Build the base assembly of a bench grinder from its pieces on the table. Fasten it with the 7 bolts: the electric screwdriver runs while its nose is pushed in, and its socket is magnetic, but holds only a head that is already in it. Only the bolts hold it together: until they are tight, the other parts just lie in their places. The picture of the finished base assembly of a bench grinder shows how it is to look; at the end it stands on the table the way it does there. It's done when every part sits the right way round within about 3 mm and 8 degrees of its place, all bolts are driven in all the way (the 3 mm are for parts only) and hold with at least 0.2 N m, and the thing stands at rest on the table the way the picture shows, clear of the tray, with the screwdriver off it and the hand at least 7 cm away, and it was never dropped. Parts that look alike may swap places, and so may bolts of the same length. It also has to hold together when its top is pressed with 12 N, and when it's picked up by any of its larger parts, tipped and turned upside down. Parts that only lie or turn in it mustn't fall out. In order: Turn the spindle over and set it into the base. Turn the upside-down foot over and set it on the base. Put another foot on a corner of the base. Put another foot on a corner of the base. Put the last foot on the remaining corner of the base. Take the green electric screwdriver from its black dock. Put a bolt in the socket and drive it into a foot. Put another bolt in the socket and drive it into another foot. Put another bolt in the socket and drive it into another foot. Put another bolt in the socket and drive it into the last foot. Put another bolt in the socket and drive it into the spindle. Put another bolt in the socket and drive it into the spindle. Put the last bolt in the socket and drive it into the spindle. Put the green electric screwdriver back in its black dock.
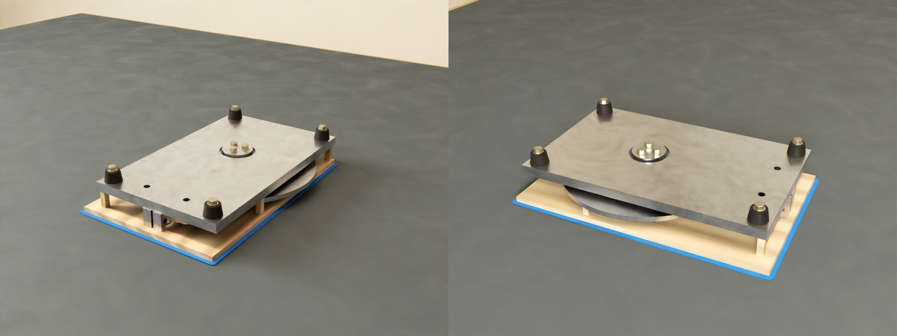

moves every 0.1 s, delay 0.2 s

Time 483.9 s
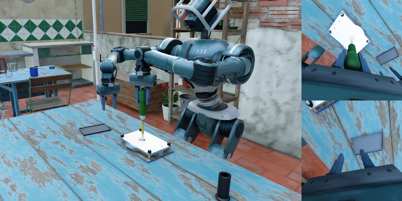C517 R446615578499600500414500449050e451555653 L492592532499600498406500533034e548547484

hold
hold
hold
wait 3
L500503500
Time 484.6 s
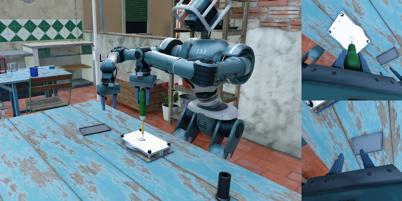C517 R446615578499600500414500449050e451555653 L492593532499600498406500533034e548548484

L500504499
L500505499
L500504500
L500504501
L499505501
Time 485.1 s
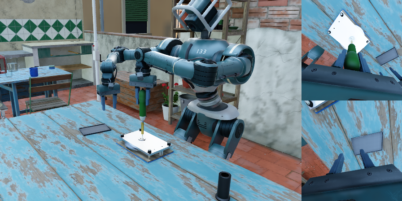C517 R446615578499600500414499449050e451555653 L492593532499600498406500533034e548548484

L499505499
L500504498
L502504497
L503505498
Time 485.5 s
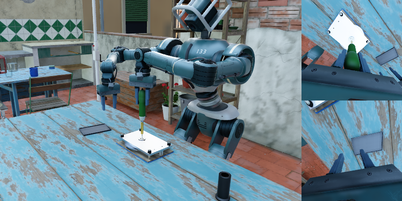C517 R446615578499600500414499449050e451555653 L491593532499600498406500533034e548548484

L503505500500500499500
L502505502
L501505502
hold
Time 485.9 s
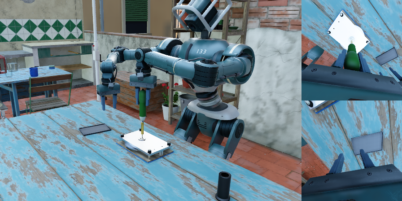C517 R446615578499600500414499449050e451555653 L492593532498600498406499533034e549548484

L500505500
L500505499
hold
hold
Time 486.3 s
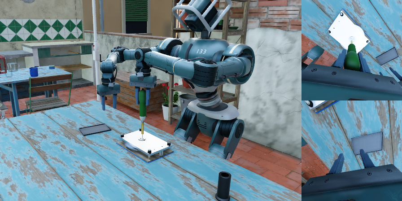C517 R446615578499600500414499449050e451555653 L492593532499600498406500533034e548548484

hold
hold
hold
L501505500
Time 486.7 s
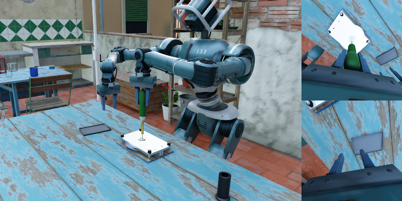C517 R446615578499600500414499449050e451555653 L492593532499600498406500533034e548548484

L502505500
hold
hold
hold
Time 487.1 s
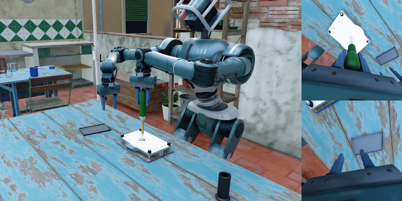C517 R446615578499600500414499449050e451555653 L492593532499600498406499533034e548548484

L499504499
R500499500 L500501498
L502501499
L503503499
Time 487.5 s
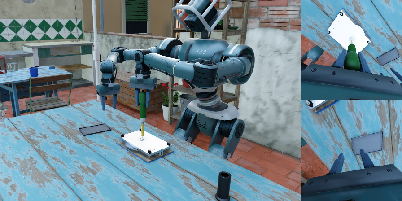C517 R446615578499600500414500449050e451555653 L492595532499600499406500533034e548549484

L502504501
L501505502
L499506502
L498505501
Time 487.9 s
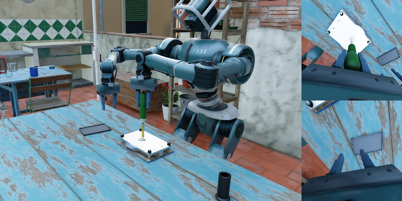C517 R446615578499600500414499449050e451554653 L492596532498600499406499533034e549550483

L498503499
L499503499
L501504499
L502505500
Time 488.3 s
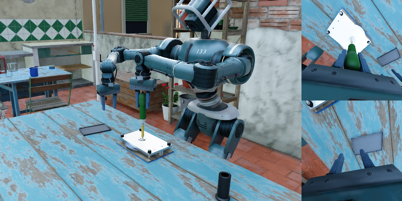C517 R446615578499600500414499449050e451554653 L492597532499600498406500533034e548550484

L501504500
hold
hold
hold
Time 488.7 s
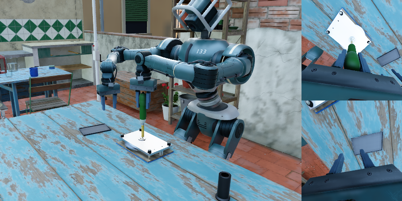C517 R446615578499600500414499449050e451554653 L492597532499600499406499533034e549550484

hold
hold
L501504499
hold
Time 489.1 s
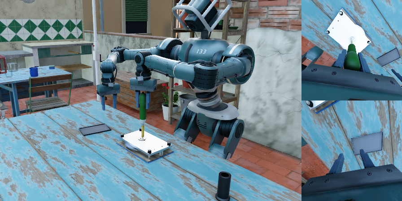C517 R446615578499600500414499449050e451555653 L492597532499600499406499533034e549550484

L501504499
L501504500
L501505500
hold
